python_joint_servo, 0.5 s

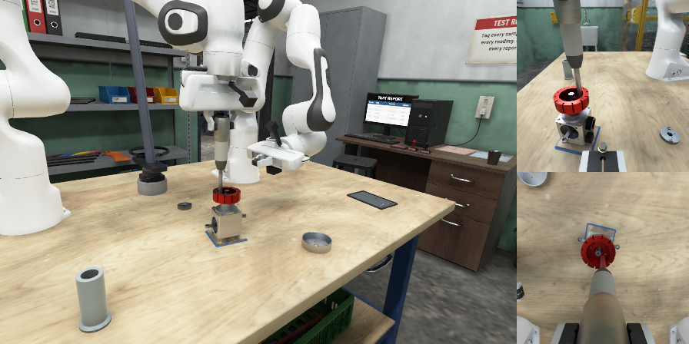R joints 4 -5 41 129 4 55 43, 415 7 291, -1 0 -100, 0 -100 0, 37. L joints -66 15 64 161 82 69 14, 364 170 166, 0 -99 -16, -100 0 0, 2. Camera 1004 -402 389, -71 64 -28, 66 75 5
right.servo_j([0.076, -0.081, 0.717, 2.251, 0.069, 0.959, 0.750])
right.gripper.move(0.037)
left.servo_j([-1.152, 0.255, 1.123, 2.808, 1.433, 1.196, 0.248])
left.gripper.move(0.002)

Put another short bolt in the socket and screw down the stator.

right.servo_j([0.078, -0.105, 0.710, 2.240, 0.084, 0.984, 0.739])
right.gripper.move(0.000)
left.servo_j([-1.153, 0.253, 1.123, 2.808, 1.433, 1.197, 0.247])
left.gripper.move(0.000)
